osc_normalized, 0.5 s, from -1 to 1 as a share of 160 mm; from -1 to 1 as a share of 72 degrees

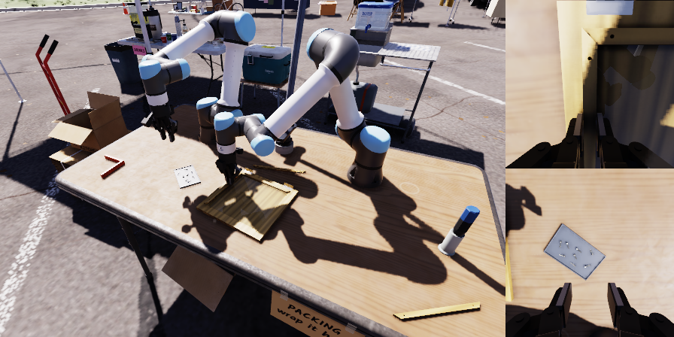R 432 -360 221, 0 0 -100, 0 -100 0, 40. L 384 -96 48, 0 0 -100, 11 99 0, 13. Camera 1122 430 773, -70 -39 -60, -47 88 -3

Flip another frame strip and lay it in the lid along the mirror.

[0.000, 0.000, 0.000, 0.000, 0.000, 0.000, 0.06, 0.004, 0.002, -0.027, 0.000, 0.000, 0.000, 0.83]
